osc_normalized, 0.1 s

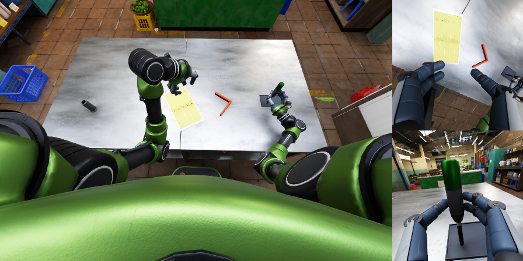R 629 -453 883, 100 1 4, 2 -100 -1, 23, tips 0 -24 145, 12 16 146, -12 17 146. L 475 74 1097, 30 -7 -95, 47 -85 21, 49, tips 0 34 146, 12 -32 146, -12 -33 147. Base. Camera 88 2 1577, 36 2 -93, 6 -100 0

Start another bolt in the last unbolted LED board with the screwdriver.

[0.025, 0.017, -0.001, -0.001, -0.002, 0.094, 0.87, 0.000, 0.000, 0.000, 0.000, 0.000, 0.000, 0.000, 0.000, 0.000, 0.000, -0.002, 0.000, 0.000, 0.000, 0.000, 0.22, 0.000, 0.000, 0.000, 0.000, 0.000, 0.000, 0.000, 0.000, 0.000, 0.000, 0.000, 0.000]
